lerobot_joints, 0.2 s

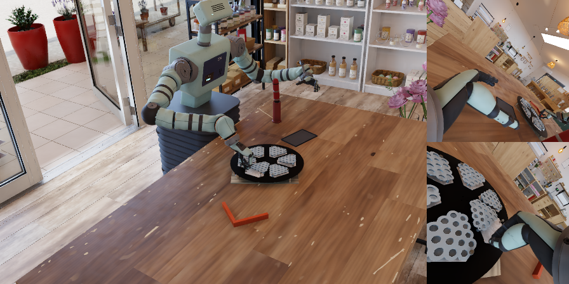R joints 37 78 -36 108 67 -62 62, 534 -364 49, 0 0 -100, 100 0 0, 0, tips 14 34 103, 14 46 106, 5 37 63. L joints 8 40 16 101 134 -69 43, 476 296 155, 0 -100 -3, -100 0 10, 81, tips 13 10 103, 18 -88 105, 4 -90 106. Torso joints 184. Base. Camera 1387 -1623 1007, -55 68 -48, 80 60 -7
{"right_j1.pos": 36.6, "right_j2.pos": 78.0, "right_j3.pos": -36.2, "right_j4.pos": 107.6, "right_j5.pos": 67.3, "right_j6.pos": -61.6, "right_j7.pos": 62.2, "right_grip.pos": 0, "right_thumb_x.pos": 13.9, "right_thumb_y.pos": 34.4, "right_thumb_z.pos": 103.4, "right_index_x.pos": 13.5, "right_index_y.pos": 45.8, "right_index_z.pos": 106.0, "right_middle_x.pos": 5.3, "right_middle_y.pos": 36.6, "right_middle_z.pos": 62.7, "left_j1.pos": 8.5, "left_j2.pos": 39.8, "left_j3.pos": 16.4, "left_j4.pos": 100.9, "left_j5.pos": 134.4, "left_j6.pos": -69.1, "left_j7.pos": 43.5, "left_grip.pos": 100, "left_thumb_x.pos": 13.0, "left_thumb_y.pos": 10.2, "left_thumb_z.pos": 103.2, "left_index_x.pos": 18.0, "left_index_y.pos": -88.1, "left_index_z.pos": 104.6, "left_middle_x.pos": 3.7, "left_middle_y.pos": -89.7, "left_middle_z.pos": 105.5, "t1.pos": 184.3, "forward.pos": 0.0, "left.pos": 0.0, "turn_left.pos": 0.0}

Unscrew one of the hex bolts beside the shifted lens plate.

{"right_j1.pos": 36.5, "right_j2.pos": 78.0, "right_j3.pos": -36.3, "right_j4.pos": 107.6, "right_j5.pos": 67.2, "right_j6.pos": -61.5, "right_j7.pos": 62.1, "right_grip.pos": 0, "right_thumb_x.pos": 12.0, "right_thumb_y.pos": 39.2, "right_thumb_z.pos": 101.9, "right_index_x.pos": 15.6, "right_index_y.pos": 38.8, "right_index_z.pos": 103.7, "right_middle_x.pos": 5.3, "right_middle_y.pos": 36.6, "right_middle_z.pos": 62.4, "left_j1.pos": 8.5, "left_j2.pos": 39.7, "left_j3.pos": 16.4, "left_j4.pos": 101.0, "left_j5.pos": 134.3, "left_j6.pos": -68.9, "left_j7.pos": 43.5, "left_grip.pos": 100, "left_thumb_x.pos": 13.2, "left_thumb_y.pos": 9.6, "left_thumb_z.pos": 103.2, "left_index_x.pos": 18.0, "left_index_y.pos": -89.0, "left_index_z.pos": 104.3, "left_middle_x.pos": 3.8, "left_middle_y.pos": -89.9, "left_middle_z.pos": 105.5, "t1.pos": 184.2, "forward.pos": 0.1, "left.pos": 0.1, "turn_left.pos": 0.0}
